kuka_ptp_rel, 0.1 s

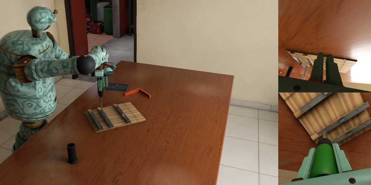R joints 113 23 -101 111 127 -96 115, 431 -52 185, 1 0 -100, 0 -100 0, 34. L joints 29 42 -19 110 113 -101 -18, 455 193 78, 5 -65 -75, 99 12 -3, 7. Torso joints 261. Base. Camera 504 -1623 937, 9 89 -45, 100 -10 1

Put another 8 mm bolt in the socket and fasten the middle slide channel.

R: PTP_REL {A1 -0.12, A2 0.00, A3 -0.03, A4 -0.04, A5 -0.11, A6 0.04, A7 -0.05}
R: GRIP(0.0)
L: PTP_REL {A1 0.85, A2 -0.54, A3 0.21, A4 -0.38, A5 -0.21, A6 -3.29, A7 -5.80}
L: GRIP(8.6)
